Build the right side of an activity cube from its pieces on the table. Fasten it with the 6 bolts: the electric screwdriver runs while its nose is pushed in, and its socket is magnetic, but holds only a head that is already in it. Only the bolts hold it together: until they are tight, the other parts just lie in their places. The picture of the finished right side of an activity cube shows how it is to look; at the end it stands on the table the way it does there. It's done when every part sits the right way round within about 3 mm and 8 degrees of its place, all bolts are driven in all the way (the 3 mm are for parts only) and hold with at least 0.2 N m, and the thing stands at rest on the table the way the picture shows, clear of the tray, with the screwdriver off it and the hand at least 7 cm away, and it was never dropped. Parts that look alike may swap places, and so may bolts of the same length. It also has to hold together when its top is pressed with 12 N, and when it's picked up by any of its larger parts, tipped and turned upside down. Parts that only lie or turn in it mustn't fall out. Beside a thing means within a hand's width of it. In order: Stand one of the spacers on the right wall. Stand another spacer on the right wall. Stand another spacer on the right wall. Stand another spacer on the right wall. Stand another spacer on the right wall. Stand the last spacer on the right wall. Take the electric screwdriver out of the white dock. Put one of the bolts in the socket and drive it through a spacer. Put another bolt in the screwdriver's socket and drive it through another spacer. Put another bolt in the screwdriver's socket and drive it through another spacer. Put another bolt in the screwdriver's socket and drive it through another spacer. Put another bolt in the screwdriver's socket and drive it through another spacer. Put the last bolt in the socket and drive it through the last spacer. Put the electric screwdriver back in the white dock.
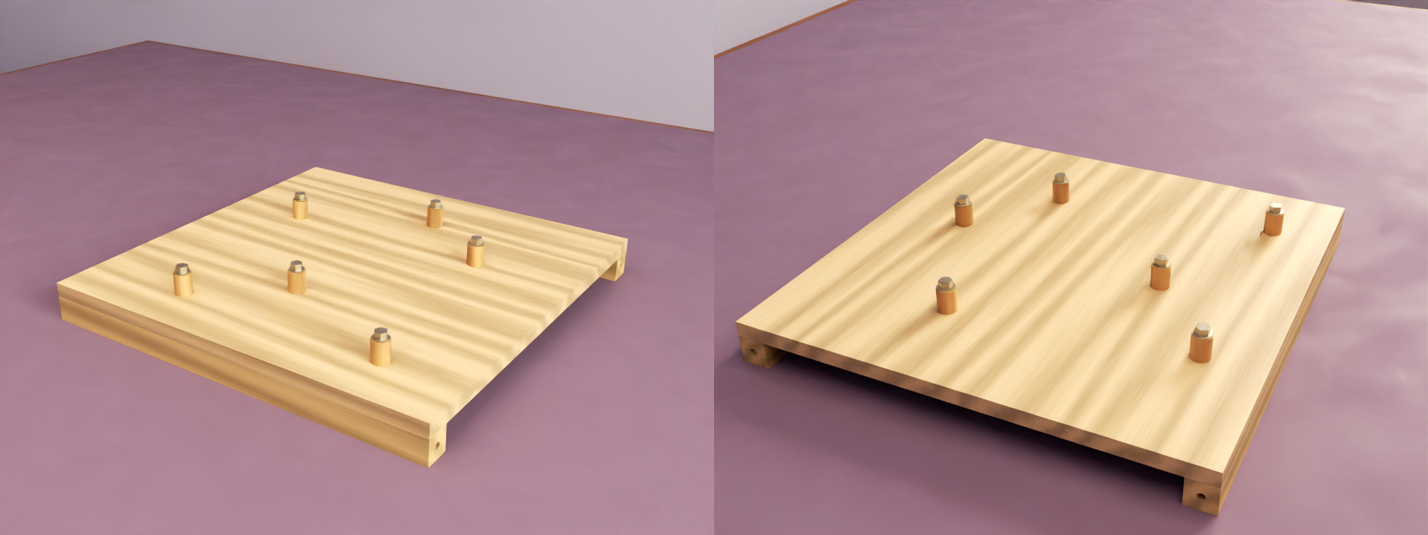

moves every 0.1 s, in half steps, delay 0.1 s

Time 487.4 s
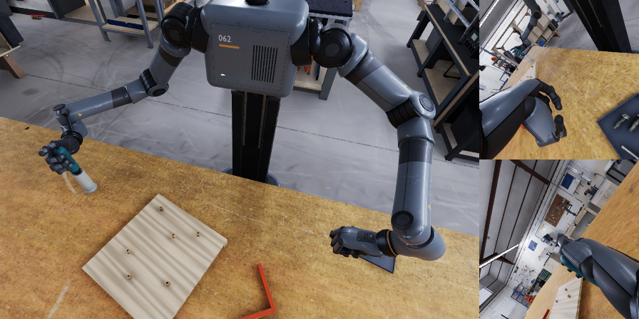C550 R368649370584485447446496416000t561597578i526562592m506562595r486558591e415637458 L581684308491599493588505452002t517467607i525441609m506456575r487460567e619608379

Rm500497497r500498497 L598514489508494490500
Ri500497497m500497497 L596514490508494490500
Rm500497497r500498497 L593516490509496492500
Rm500498497r500498497 L589518490509496492500
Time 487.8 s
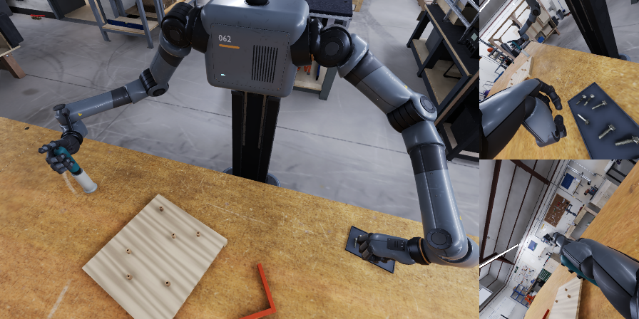C550 R368649370584485447446496416000t567595579i526561591m506558591r486556588e415637458 L603687306496600499590503456002t517467607i525441609m506456575r487460567e617608374

Rt499500500i500497497m500498497 L573522491
Rm500498497r500498497 L549524495502500496500
Rm500498497 L525520498
Ri500497497m500498497r500498497
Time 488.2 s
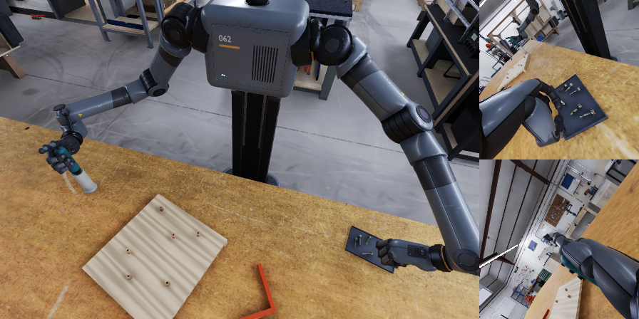C550 R369649370583485447446496416000t567595579i526560591m506556589r486554586e416637458 L615692305498600502590502457002t517467607i525441609m506456575r487460567e610609366

Rm500498497 L500502500
Rm500498497r500498497
Ri500497497
Rm500498497
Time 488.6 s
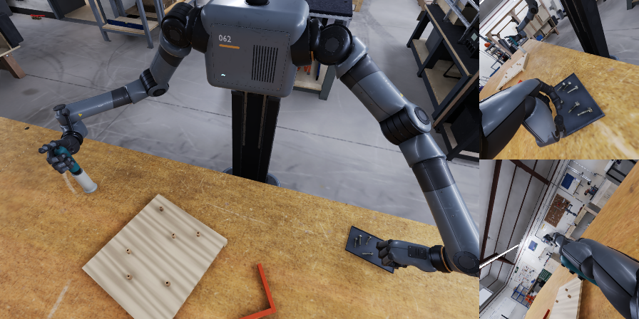C550 R369649370583485447446495416000t567594579i526559590m506555588r486553585e416637458 L615692305499600502590502457002t517467607i525441609m506456575r487460567e610609366

Rr500498497
Rm500498497
Ri500497497
Rm500498496r500498497
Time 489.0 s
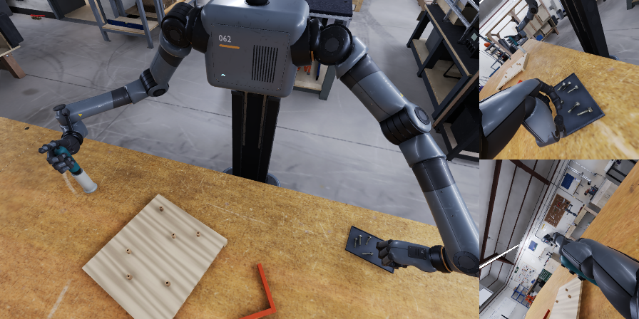C550 R369649370583485447446495416000t568594579i526559590m506554588r486552584e416637458 L615693305499600502590502457002t517467607i525441609m506456575r487460567e610609366

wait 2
Rm500498496
hold
Rr500498497
hold
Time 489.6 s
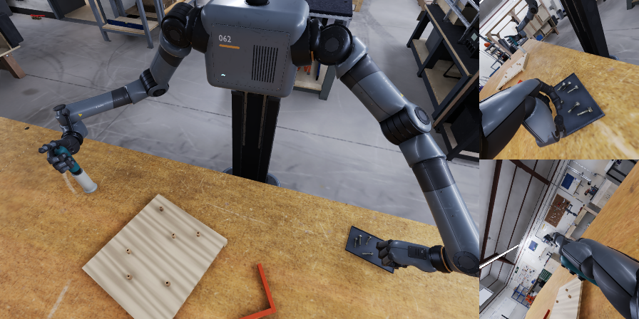C550 R369649370583485447446495416000t568594579i525558590m506553587r486551584e416637458 L615693305499600502590502457002t517467607i525441609m506456575r487460567e610609366

Ri500497497
hold
Rm500498496
hold
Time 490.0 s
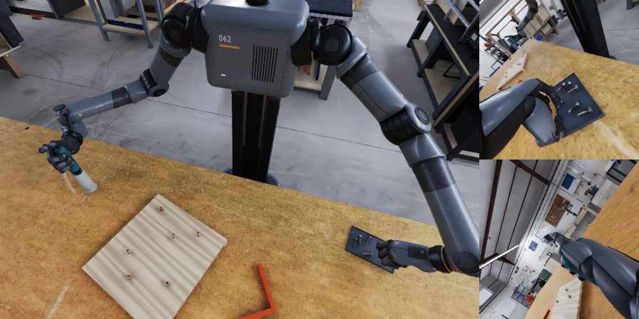C550 R369649370583485447446495416000t568594579i525557590m506553587r486551584e416637458 L615693305499600502590502457002t517467607i525441609m506456575r487460567e610609366

hold
hold
hold
hold
Rm500498496
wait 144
L499500503
L499504510
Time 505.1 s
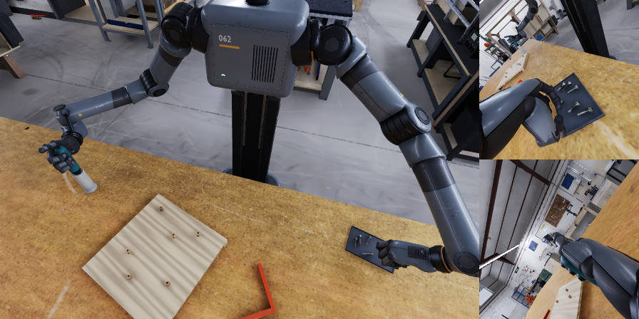C550 R369649370584485447446495416000t568594579i525557590m506552587r486551584e416637458 L615693305499600502590502457002t517467607i525441609m506456575r487460567e610609367

L498508518
L496512519
L496514519
L498516516
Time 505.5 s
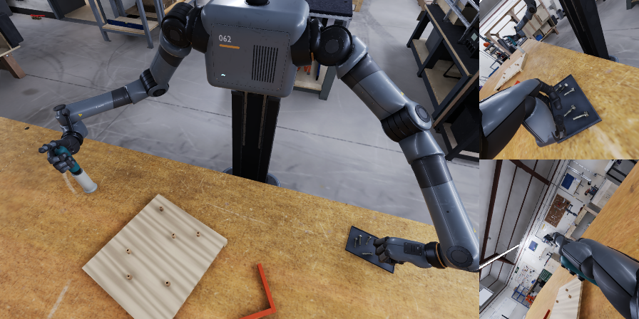C550 R369649370584485447446495416000t568594579i525557590m506552587r486551584e416637458 L614695309499600502590501457002t517467607i525441609m506456575r487460567e613611371

L499516510500498500500
L499516506
L500514504
L501512502
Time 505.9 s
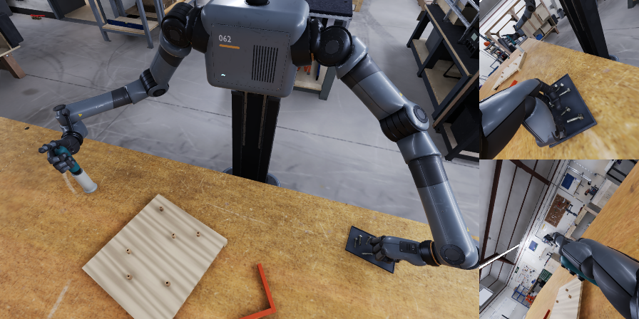C550 R369649370584485447446495416000t568594579i525557590m506552587r486550584e416637458 L614699311499600502591502458002t517467607i525441609m506456575r487460567e612612371

L500510500
L499506498
L497502499
L498500501
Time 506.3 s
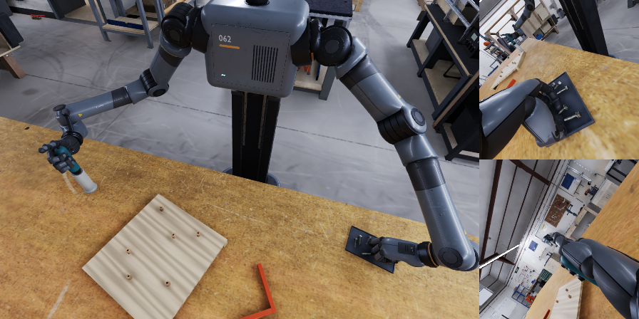C550 R369649370584485447446495416000t568594579i525557590m506552587r486550584e416637458 L614700310499600502591502458002t517467607i525441609m506456575r487460567e611613370

Lt500497500i500504499
Lt500495501i500505500
Lt500495500i500505500
Lt500496500i500505500
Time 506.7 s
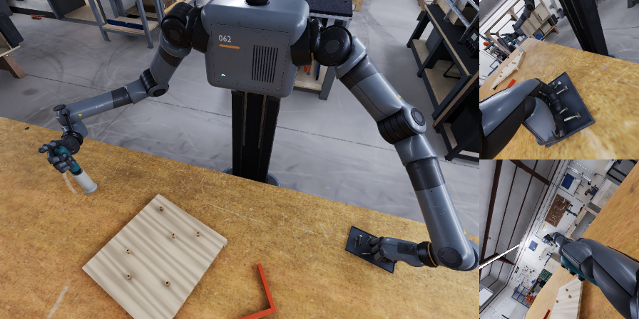C550 R369649370584485447446495416000t568594579i525557590m506552587r486550584e416637458 L614700311499600502591502458000t517463608i525446609m506456575r487460567e611613370

Lt500499500i500504500
Lt501498498i500503498m500500499r500500499
Lm500500497r500500498
Lt501495498i500504498r500500497
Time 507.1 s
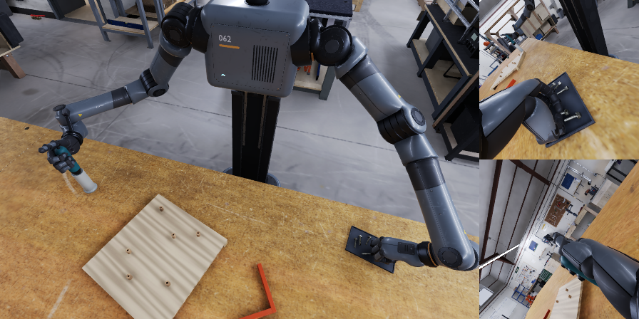C550 R369649370584485447446495416000t568594579i525557590m506552587r486550584e416637458 L614700311499600502591502458000t517462607i524448609m506456574r487460566e611613370

Lm500500497
Lm500500498r500499498
Lt501497499m500500498
hold
hold
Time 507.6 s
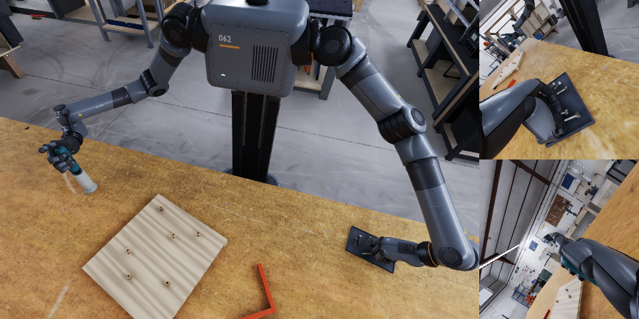C550 R369649370584485447446495416000t568594579i525557590m506552587r486550584e416637458 L614700311499600502591502458000t517461607i524448609m506456570r487459563e611613370

R497498502 L498494501
R497494502 L497480499e517486508
R497488502 L496472498502496496500t501496499i500504497r500500499
R498480504i500498497m500498496r500498497 L496474500506486491500t501496498m500500499
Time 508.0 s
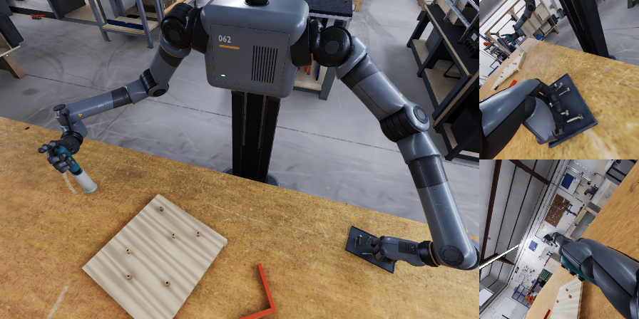C550 R369648370583484447446496416000t568594579i525556590m506552587r486550583e416637458 L614697310501600503591501459000t517461607i524448609m506456570r487459563e614610372

R498472504 L494482502511478491500t501495498i500506496r500500499
R499466503i500498497 L494486502512472490500t501497499i500504497
R500462500m500498496r500499497 L493490500512470490500
R503456501i500498496r500499497 L491492501514470489500
